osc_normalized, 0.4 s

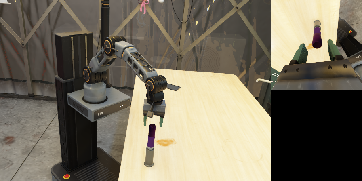R 605 -58 1005, 1 0 -100, -73 -69 -1, 60. Base. Camera 1265 -820 1613, -65 63 -41, 68 73 5

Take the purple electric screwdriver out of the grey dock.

[-0.007, 0.004, -0.063, 0.000, 0.000, 0.000, -0.22, 0.000, 0.000, 0.000]
